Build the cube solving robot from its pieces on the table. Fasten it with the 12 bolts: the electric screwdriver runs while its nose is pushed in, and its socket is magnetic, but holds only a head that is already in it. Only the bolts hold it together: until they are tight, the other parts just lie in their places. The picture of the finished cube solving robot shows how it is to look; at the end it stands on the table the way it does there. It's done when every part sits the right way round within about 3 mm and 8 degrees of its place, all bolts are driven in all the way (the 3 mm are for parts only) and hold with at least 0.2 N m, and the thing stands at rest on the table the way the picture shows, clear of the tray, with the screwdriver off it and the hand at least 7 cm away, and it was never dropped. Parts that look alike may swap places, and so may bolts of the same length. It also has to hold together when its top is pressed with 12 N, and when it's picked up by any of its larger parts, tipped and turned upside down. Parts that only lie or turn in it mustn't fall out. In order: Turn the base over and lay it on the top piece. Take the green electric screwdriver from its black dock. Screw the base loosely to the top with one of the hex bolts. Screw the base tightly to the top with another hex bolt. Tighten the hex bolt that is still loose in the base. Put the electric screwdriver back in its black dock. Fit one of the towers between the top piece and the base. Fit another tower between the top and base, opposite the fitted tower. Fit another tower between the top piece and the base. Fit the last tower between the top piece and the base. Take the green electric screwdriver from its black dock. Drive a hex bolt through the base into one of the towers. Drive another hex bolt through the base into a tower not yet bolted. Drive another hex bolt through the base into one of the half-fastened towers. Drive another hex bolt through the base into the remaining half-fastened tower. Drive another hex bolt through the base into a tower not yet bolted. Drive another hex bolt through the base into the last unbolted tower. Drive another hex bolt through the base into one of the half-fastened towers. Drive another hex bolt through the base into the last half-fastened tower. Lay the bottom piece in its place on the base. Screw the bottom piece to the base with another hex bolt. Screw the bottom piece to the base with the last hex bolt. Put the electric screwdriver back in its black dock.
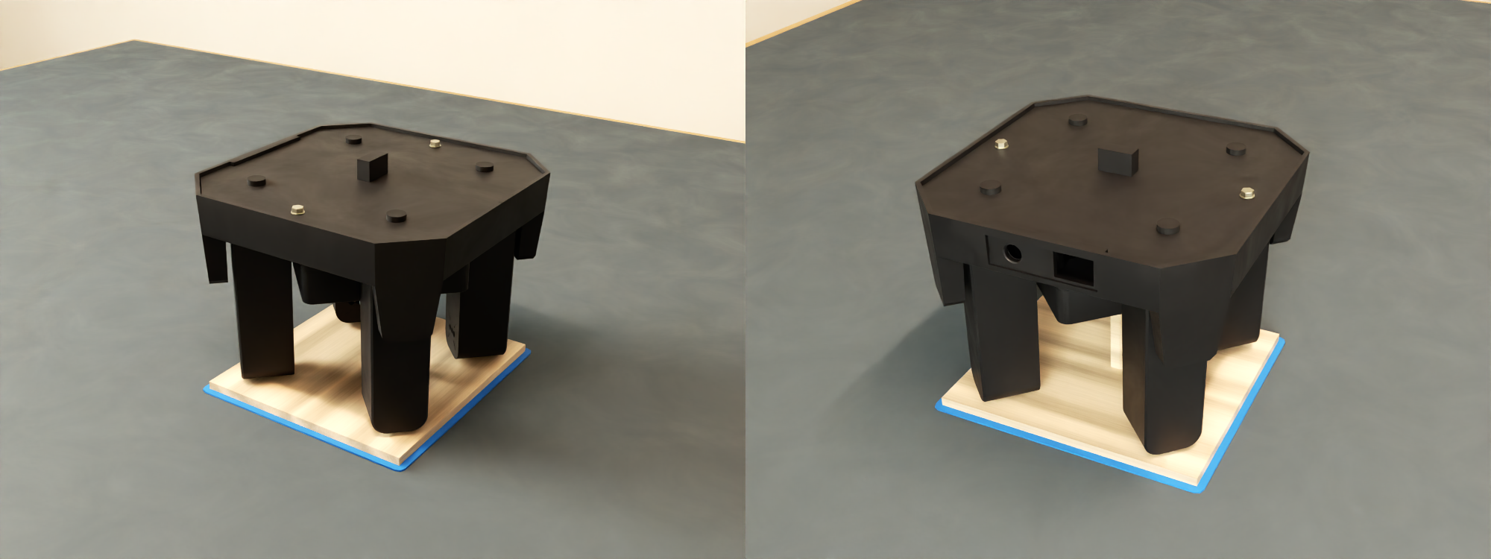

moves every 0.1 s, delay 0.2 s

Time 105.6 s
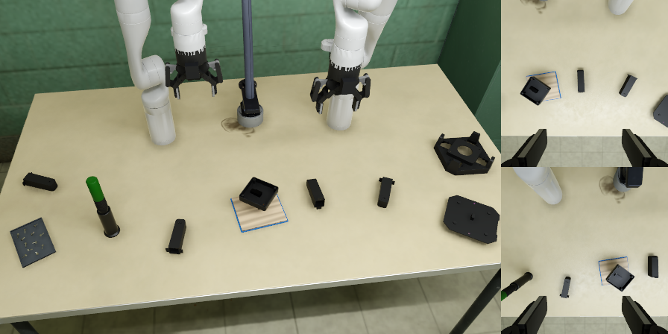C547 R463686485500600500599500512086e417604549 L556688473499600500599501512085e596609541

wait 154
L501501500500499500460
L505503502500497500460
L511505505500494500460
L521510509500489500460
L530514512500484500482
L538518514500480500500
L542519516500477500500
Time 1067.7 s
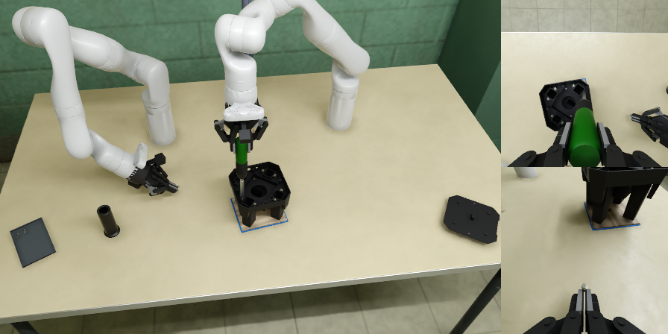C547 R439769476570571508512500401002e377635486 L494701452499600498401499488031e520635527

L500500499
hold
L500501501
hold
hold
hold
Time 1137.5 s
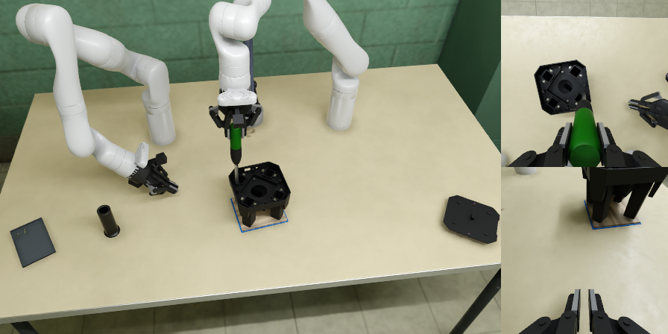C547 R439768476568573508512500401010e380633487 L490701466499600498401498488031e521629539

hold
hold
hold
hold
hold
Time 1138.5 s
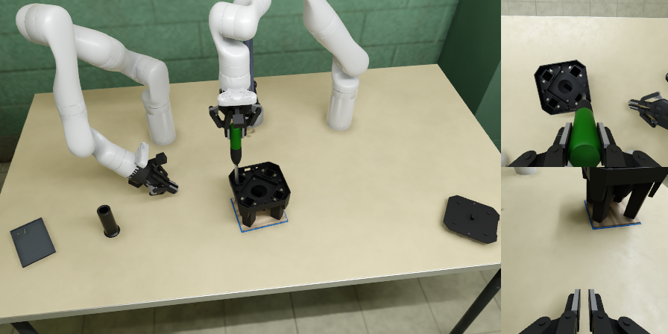C547 R439768476568573508512500401010e380633487 L490701466499600498401498488031e521629539

hold
hold
L500501500
L499503500
L500505500
L500506500
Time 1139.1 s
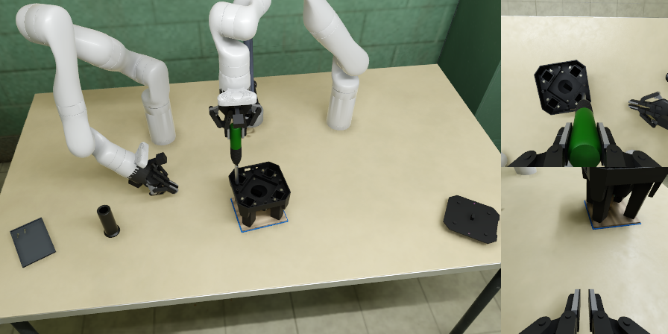C547 R439768476568573508512500401010e380633487 L490701466499600498401498488031e521629539

L500505501
L499505501
hold
L500505500
hold
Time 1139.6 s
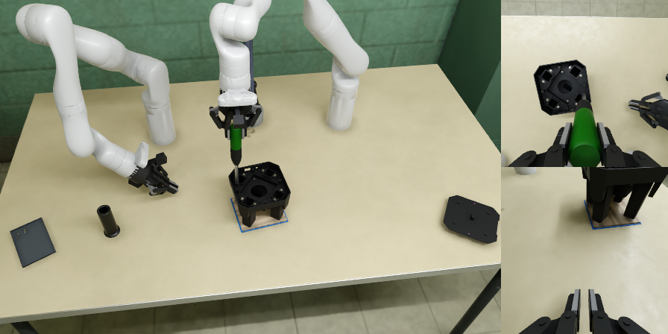C547 R439768476568573508512500401010e380633487 L490702466499600498401498488031e521629540

L500505500
L499505500
L499505500
hold
hold
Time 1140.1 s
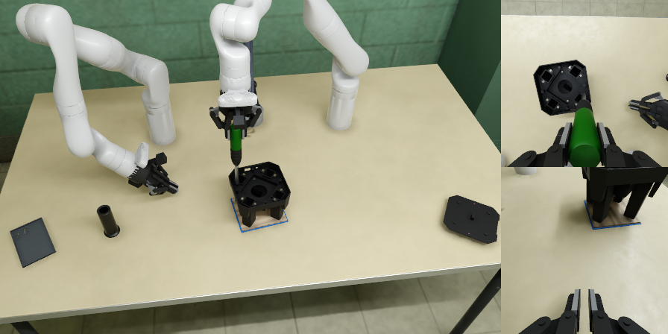C547 R439768476568573508512500401010e380633487 L490702466499600498401498488031e521629540

hold
hold
hold
hold
L500505500
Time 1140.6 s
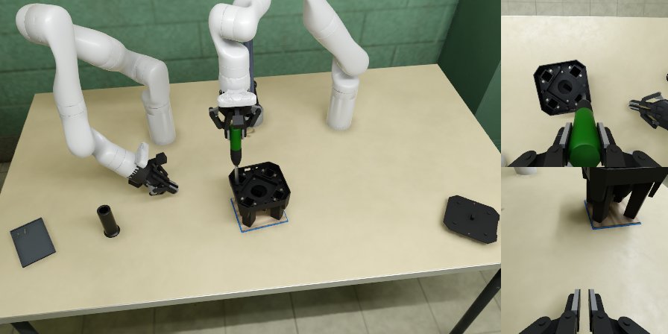C547 R439768476568573508512500401010e380633487 L490702466499600498401499488031e521629540

hold
hold
hold
hold
hold
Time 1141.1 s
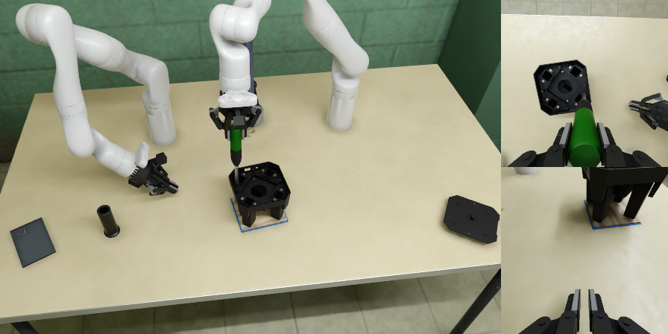C547 R439768476568573508512500401010e380633487 L490703466499600498401498487031e521629540

L500503500
L500501500
L499500500
L499499500
hold
